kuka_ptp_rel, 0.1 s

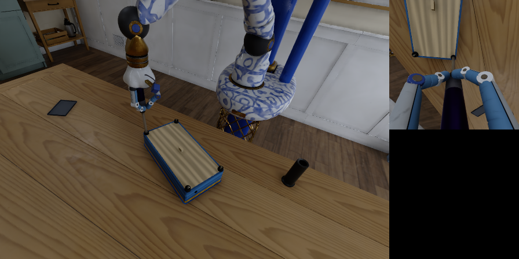R joints 16 34 -19 99 14 49 9, 473 -242 191, 1 -2 -100, 64 -76 2, 22, tips 0 -18 143, 14 -4 139, -17 19 144. Torso joints 563. Base. Camera 854 129 577, -67 -30 -68, -48 87 9

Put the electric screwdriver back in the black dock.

GRIP(7.2)
